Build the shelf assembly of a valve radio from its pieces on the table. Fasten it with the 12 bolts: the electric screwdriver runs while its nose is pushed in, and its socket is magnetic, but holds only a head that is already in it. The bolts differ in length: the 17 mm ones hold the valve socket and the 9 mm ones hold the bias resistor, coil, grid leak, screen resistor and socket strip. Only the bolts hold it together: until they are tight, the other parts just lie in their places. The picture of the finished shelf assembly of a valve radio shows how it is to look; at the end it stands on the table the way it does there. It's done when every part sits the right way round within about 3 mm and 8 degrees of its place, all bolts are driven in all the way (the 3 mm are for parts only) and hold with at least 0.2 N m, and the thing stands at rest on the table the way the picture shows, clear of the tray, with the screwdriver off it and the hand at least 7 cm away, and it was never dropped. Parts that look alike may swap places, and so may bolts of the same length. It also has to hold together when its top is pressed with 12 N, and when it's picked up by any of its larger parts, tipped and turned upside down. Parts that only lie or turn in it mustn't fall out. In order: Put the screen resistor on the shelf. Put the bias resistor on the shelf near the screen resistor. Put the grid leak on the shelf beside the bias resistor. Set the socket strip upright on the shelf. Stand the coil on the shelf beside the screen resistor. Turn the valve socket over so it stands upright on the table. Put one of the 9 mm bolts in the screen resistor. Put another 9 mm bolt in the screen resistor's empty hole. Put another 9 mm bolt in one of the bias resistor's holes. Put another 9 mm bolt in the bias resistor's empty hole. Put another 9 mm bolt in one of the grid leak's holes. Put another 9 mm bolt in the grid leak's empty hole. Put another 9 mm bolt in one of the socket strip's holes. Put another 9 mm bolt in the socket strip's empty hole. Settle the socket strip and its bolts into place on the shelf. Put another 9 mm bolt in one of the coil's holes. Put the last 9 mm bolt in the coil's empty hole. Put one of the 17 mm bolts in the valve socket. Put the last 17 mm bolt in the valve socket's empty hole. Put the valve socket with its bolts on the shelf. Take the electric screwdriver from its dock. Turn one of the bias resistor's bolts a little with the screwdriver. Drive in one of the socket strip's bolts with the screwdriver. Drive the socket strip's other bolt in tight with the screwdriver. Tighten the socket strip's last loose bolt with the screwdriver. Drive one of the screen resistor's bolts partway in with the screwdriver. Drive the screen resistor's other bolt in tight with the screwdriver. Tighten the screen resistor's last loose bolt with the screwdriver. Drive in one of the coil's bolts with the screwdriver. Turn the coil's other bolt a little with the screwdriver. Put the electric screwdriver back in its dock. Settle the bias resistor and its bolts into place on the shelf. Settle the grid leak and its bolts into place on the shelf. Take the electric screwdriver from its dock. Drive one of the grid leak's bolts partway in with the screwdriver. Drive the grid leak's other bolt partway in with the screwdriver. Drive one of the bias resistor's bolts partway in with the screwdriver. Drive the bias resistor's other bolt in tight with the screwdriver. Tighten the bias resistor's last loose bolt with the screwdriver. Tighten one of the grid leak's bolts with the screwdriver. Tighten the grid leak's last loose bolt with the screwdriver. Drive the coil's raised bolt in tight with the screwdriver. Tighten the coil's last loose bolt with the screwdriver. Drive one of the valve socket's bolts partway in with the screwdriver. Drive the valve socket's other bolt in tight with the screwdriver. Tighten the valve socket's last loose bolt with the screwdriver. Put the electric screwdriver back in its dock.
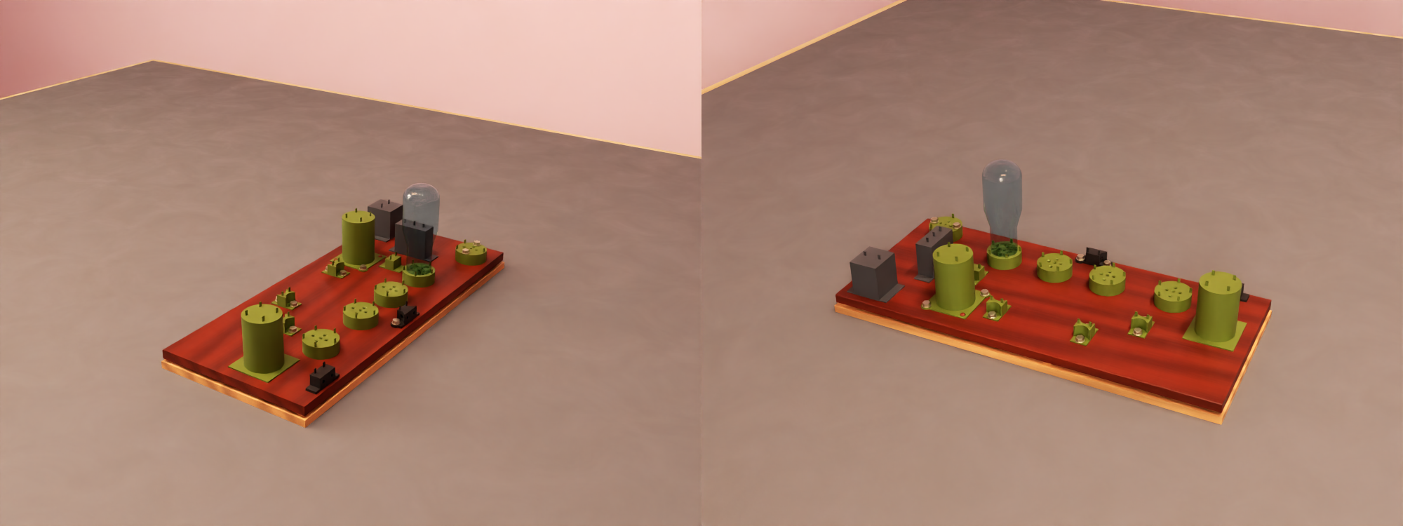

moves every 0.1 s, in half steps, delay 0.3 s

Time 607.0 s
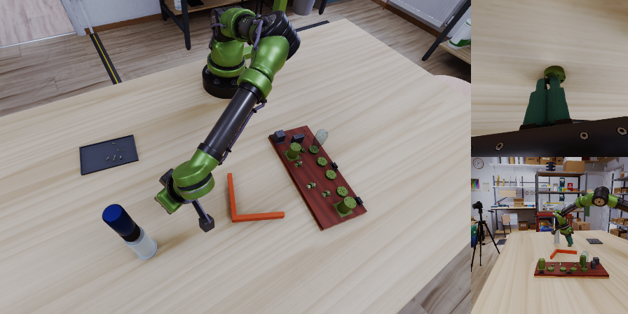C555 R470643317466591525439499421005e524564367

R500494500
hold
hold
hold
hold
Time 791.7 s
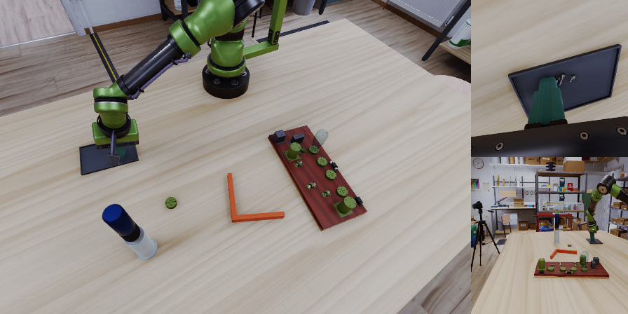C555 R429645347474596508410479461000e504549370

R502482499500500500540
R500480500502500499540
R500482500500500500540
R500490500500500500532
hold
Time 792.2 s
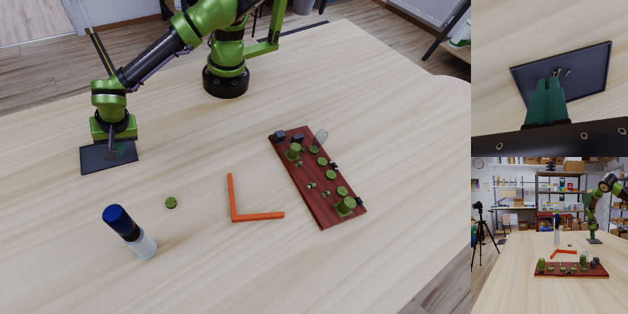C555 R429640347474596508410479461010e505547372

hold
hold
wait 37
R498496496496504497500
R495490496493508492500
R490490490488516486500
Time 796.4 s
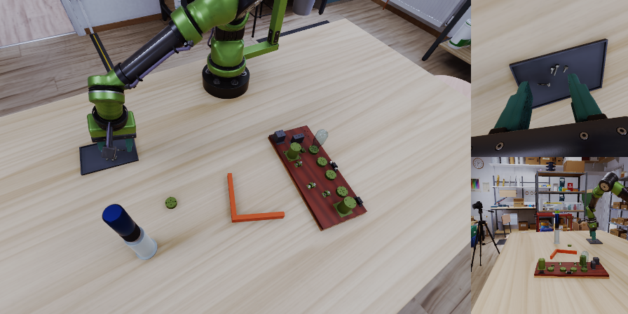C555 R429638347474596508410479461050e505546373

R486492483481524483476
R481496478475532479500
R479500475469536476500
R478506476470532478500
R480512479473526483500
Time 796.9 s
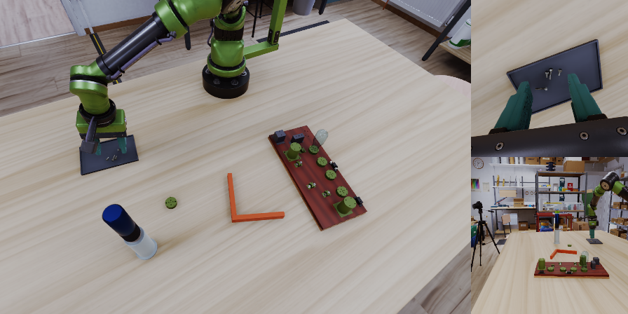C555 R426636345485599500404485477047e499545374

R485520485478520489500
R490526490485514494500
R494524494
R498516496497502499500
R500508500
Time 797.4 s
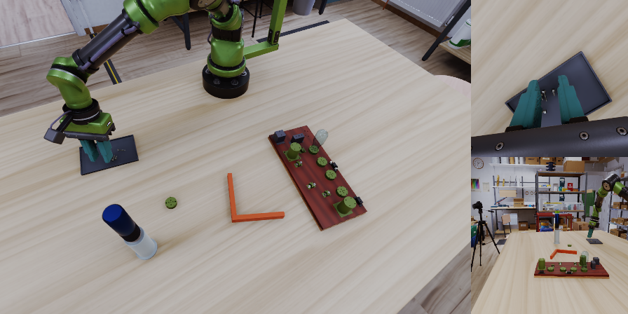C555 R421640339498597478400499504026e486545375

hold
R500500500
hold
hold
hold
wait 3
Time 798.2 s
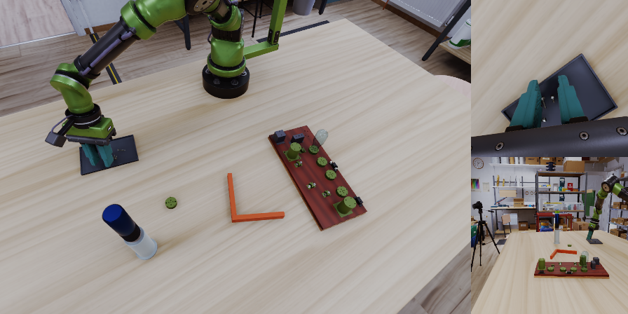C555 R421643339498597476400500506026e484546374

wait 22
R500500500500500500485
hold
hold
hold
hold
hold
hold
R500502500500498500500
R500506500500494500500
R500510500500494500500
R500510500
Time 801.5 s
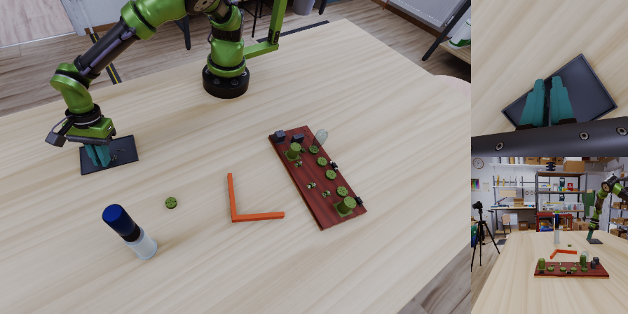C555 R421643339498597476400500506011e484546374

R500510500
R500508500
R501506502
R500502504
R499500507
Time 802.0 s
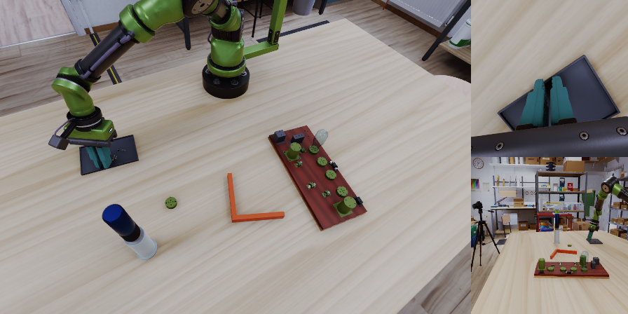C555 R421645339499597476400500503011e483547374

R499498507
R501500506
R500500504500500500489
R500500504
R499500503
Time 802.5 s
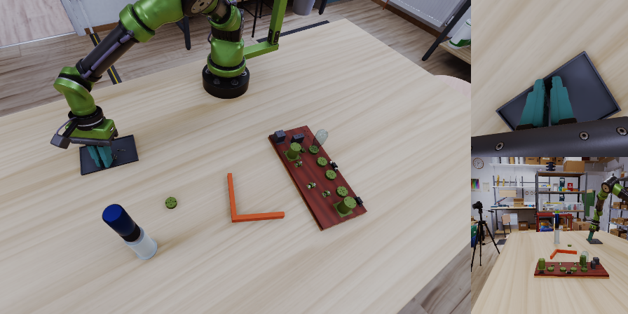C555 R421645340499597476400500503011e483547374

hold
hold
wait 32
R500490500
R502478499500498500500
R516468491491494500500
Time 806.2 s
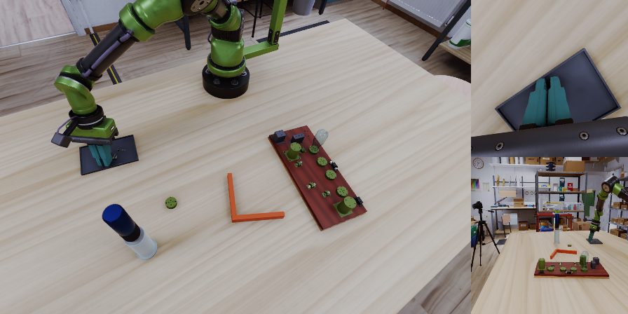C555 R421645341499597476400500503006e483547374

R533464482481490499500
R554468473471486497500
R569472467462482498500
R576478463459480495500
R577484462458480493500
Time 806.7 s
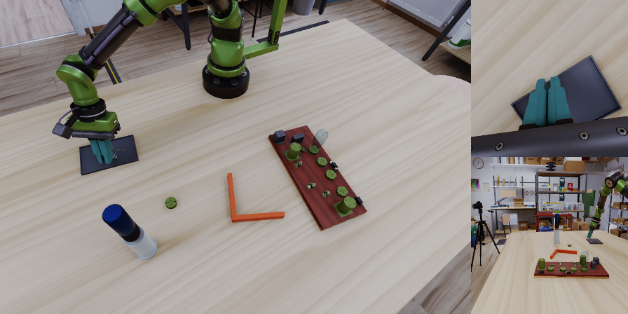C555 R426638338501594466400500497006e485541378

R578488464458480493500
R577490465458480491500
R577492465459478488500
R576496468459478488500
R577498469459480488500
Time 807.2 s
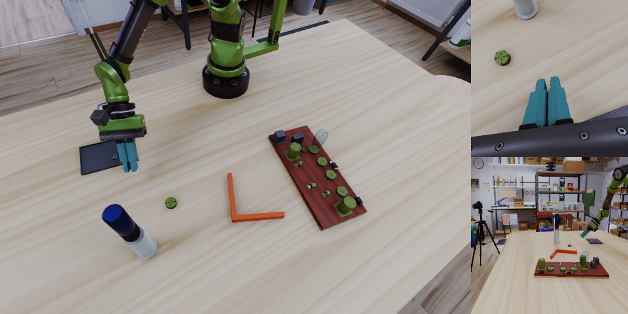C555 R447634328514574434402500479006e484532389

R579502469460480485500e483540461
R571506471463480486500
R561510474468484488500e484548459
R544512481476488490500e493544463
R534514488484490491500
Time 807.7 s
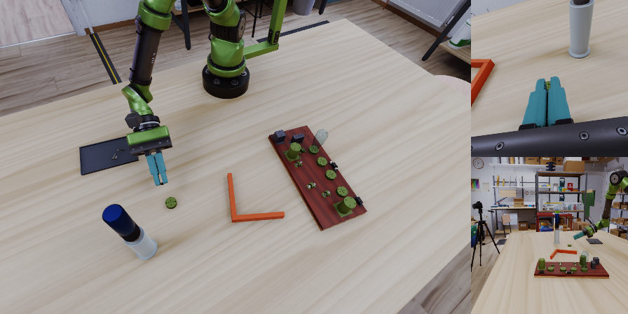C555 R467633319536543417408501461006e478538384

R522514495490494494500
R510512497494498497500
R504508498
hold
hold
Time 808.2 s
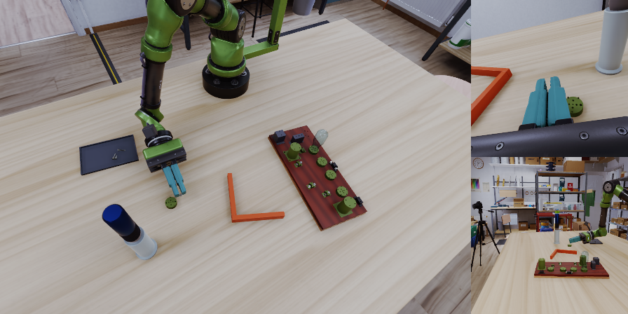C555 R477636315546525414412500453006e475548376

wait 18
R496502497
R488504495
R485506493
R484506491
R487506493
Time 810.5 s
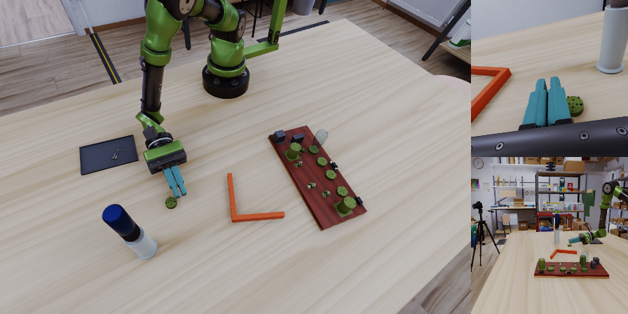C555 R477637314546524414412500453006e474550375

R491506496
R497506499
R500506500
R500506500
R500506500
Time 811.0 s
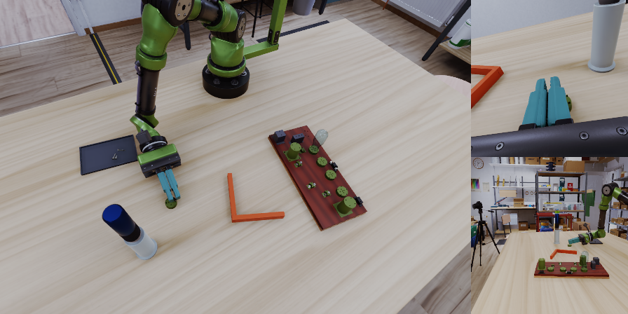C555 R473639313546524414412500453006e472552374

hold
hold
hold
hold
hold
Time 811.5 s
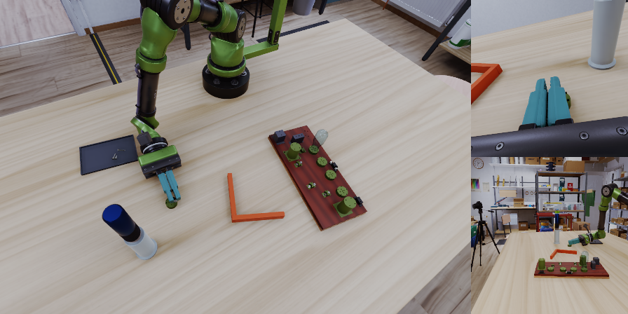C555 R473640313546524414412500453006e472554373

R500500500500500500514
R500500500500500500504
R500500500500500500518
R500494500
R500488500
R500490500
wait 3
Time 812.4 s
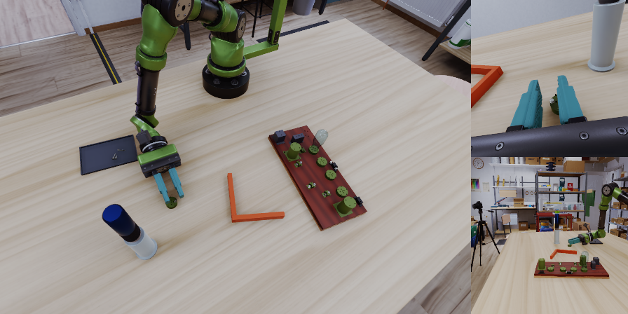C555 R473639313546524414412500453024e472553374

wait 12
R500498500504498503500
R500492500509496504500
R503488501516494509500
R503490501527490517500
R503496501536484524500
R499502503543482529500
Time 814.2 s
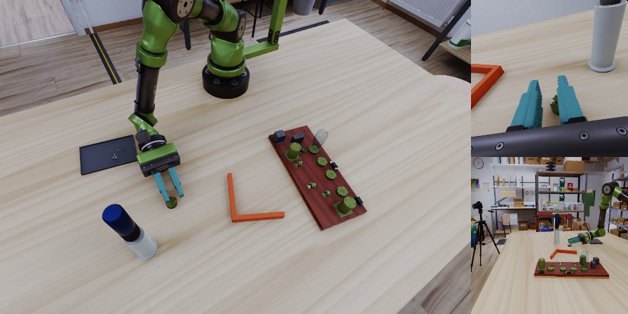C555 R473638313547527416413500452024e474551375

R497506504549480535500
R496508505548480538500
R496510505546482539500
R496510505544482540500
R494508506544480542500
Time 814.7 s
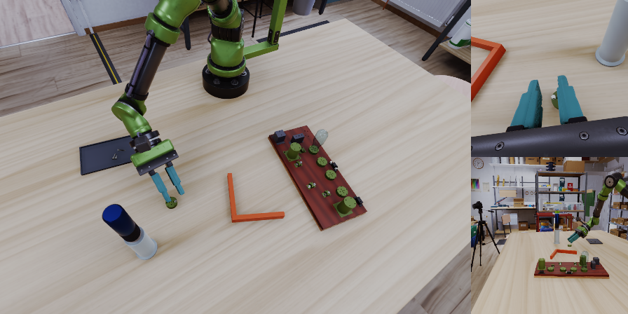C555 R474638314547564439421500439024e487541378

R492506507543480545500
R492506507540482544500
R491504505533484539500
R493504504524488532500
R495506503519490526500
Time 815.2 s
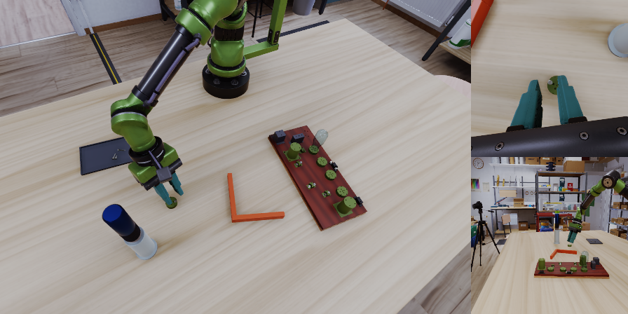C555 R472640315522596480434500425024e504543375

R496508500515492519500
R497510499508496511500
R498510501503498505500
hold
hold
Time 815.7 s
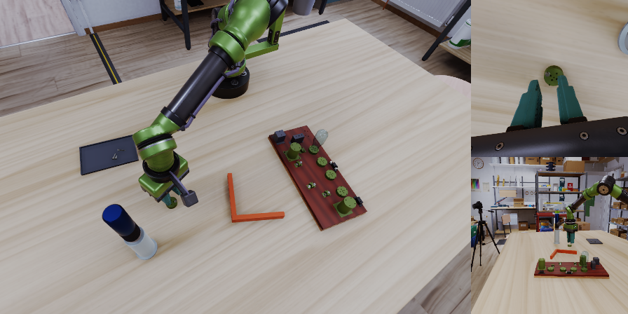C555 R470641316495600504443500418024e515551371

hold
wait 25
R500500500503500501486
hold
R500500500500500500500
R500500500
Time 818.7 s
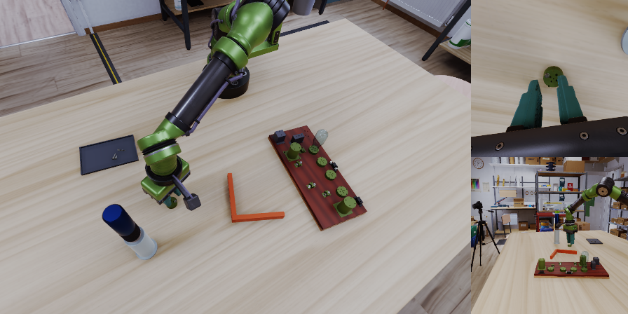C555 R470642316493600505443500418024e516552370

hold
hold
R500502500
R501506502
R501508502
R501508502
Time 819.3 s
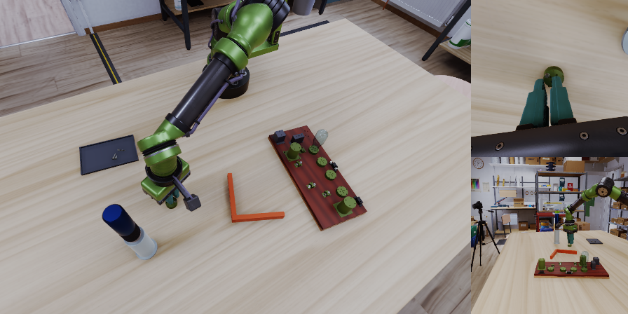C555 R470642316492600506443501418010e516553370

R500506500
R500504500
R500502500500500500496
R500502500
hold
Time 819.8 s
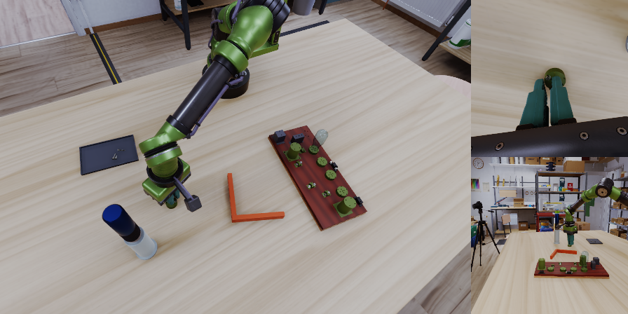C555 R470644316492600506443501418010e516553370

hold
hold
hold
hold
hold
hold
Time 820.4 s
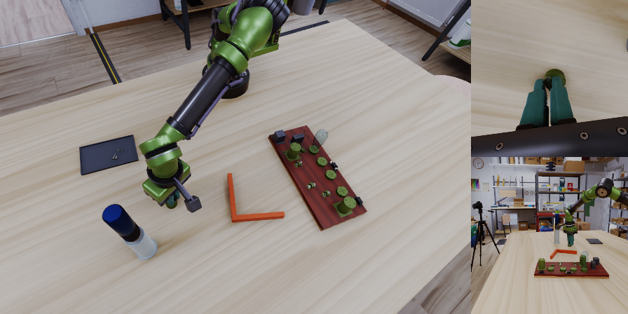C555 R470644316492600506443501417010e516554369

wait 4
Re489490504
R500498500
R500494500
R502490499
R500482500
R500482500
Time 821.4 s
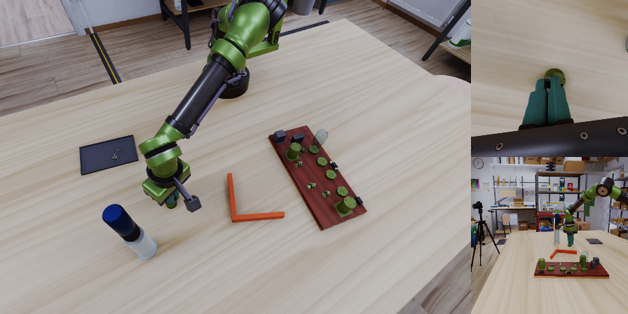C555 R470644316492600506443501418006e514552370

hold
hold
R500500500
hold
hold
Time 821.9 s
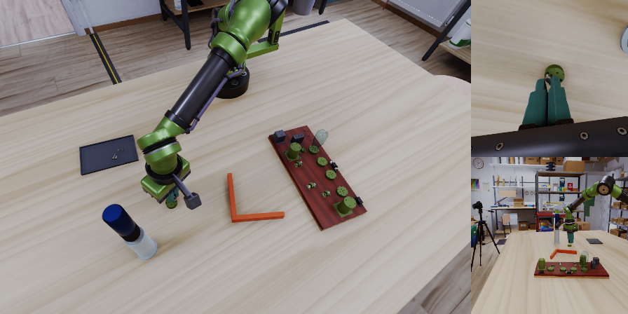C555 R470641316492600506443501418006e514551371

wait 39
R503492501
R506480503
R517468511499502498500
R528458519499504498500
R544452526499504498500
R555450534501506497500
R562454539501506497500
R569462542501506497500
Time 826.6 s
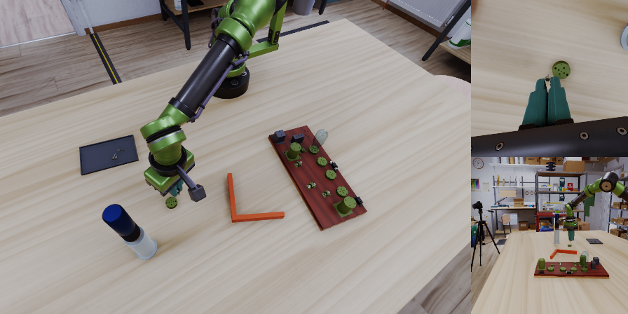C555 R474634318493600505442500418006e517546375

R574474544501506497500
R576484543501508497500
R577490545499508498500
R577494545499508498500
R578498546501508497500
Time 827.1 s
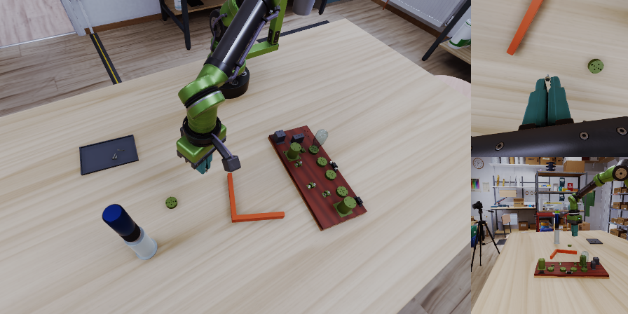C555 R491623329496600505438501421006e525535390

R576502547501506497500
R576504547501506497500
R577504545501508497500
R578506542500508496500
R578512542498506496500
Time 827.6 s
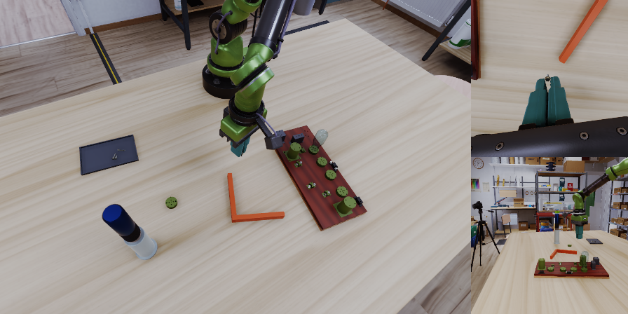C555 R512622341498600504433502426006e531529405

R575520541499506498500
R571528543499506498500
R560536538501506497500
R544544526501504497500
R526544513499502498500
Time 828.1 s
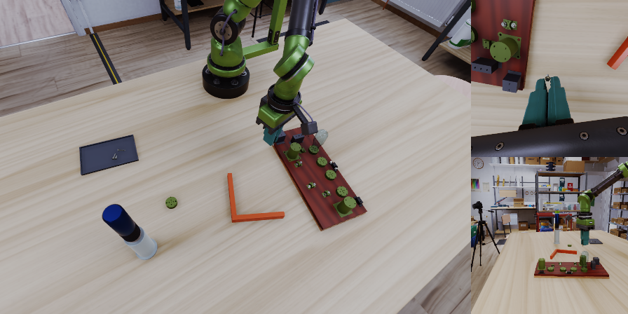C555 R533625353500600503428503431006e536527417

R509536504
R502528499
R502520499
R502510499
hold
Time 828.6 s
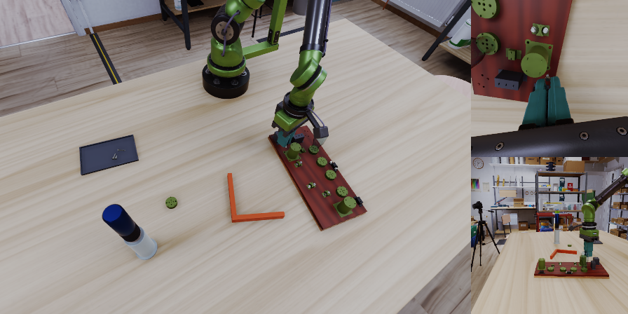C555 R543635359502600503426503433006e542530418

R500500500
hold
R500500500
hold
hold
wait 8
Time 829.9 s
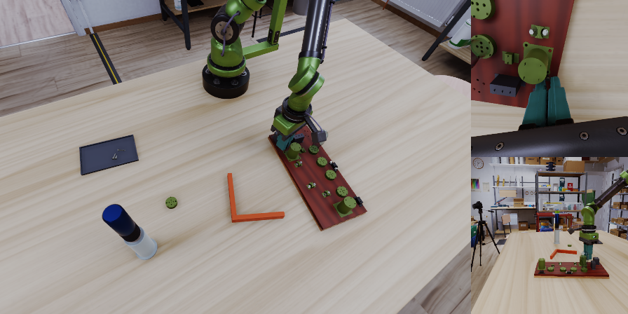C555 R543638359502600503426503433006e543532417

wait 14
R500502500
R500506500
R501508502
R501508502
R500508500
R500506500
R500504500
R500506500
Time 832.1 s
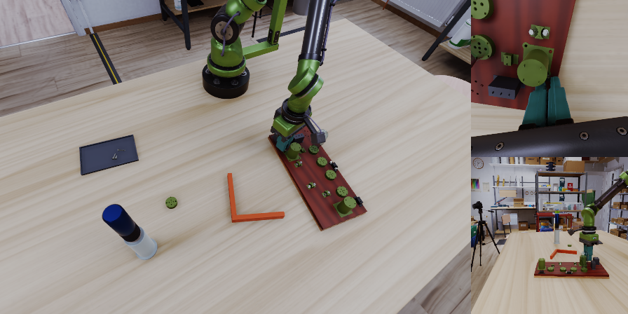C555 R544640359502600503426503433006e544532417

hold
hold
hold
hold
hold
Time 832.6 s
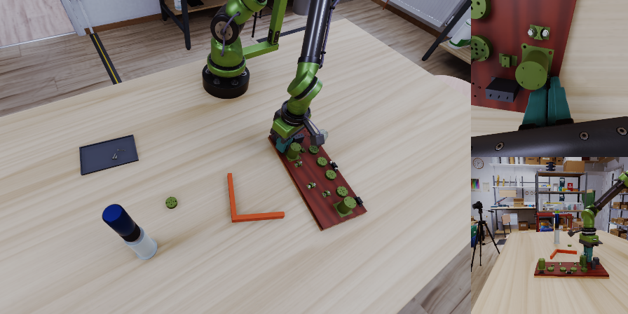C555 R544641359502600503426503433006e545533416

hold
hold
R500502500
hold
R500504500
